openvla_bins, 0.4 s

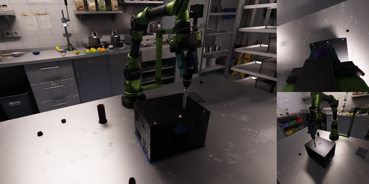R 173 -71 534, 16 99 5, -95 17 -28, 34. Camera 524, -3 -91 -42

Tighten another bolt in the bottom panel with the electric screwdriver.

164 126 143 126 136 130 67
